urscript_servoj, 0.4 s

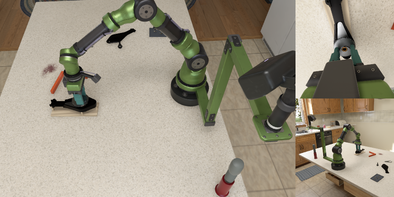R joints -4 36 5 89 -22 64 -2, 471 63 79, 1 0 -100, -8 -100 0, 36. Camera 249 765 891, -5 -64 -77, -100 8 0
servoj([-0.0674, 0.6256, 0.0947, 1.5575, -0.3760, 1.1213, -0.0351])
rq_move(157)

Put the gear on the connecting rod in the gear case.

servoj([-0.0422, 0.6398, 0.1301, 1.5619, -0.3984, 1.1125, -0.0228])
rq_move(184)
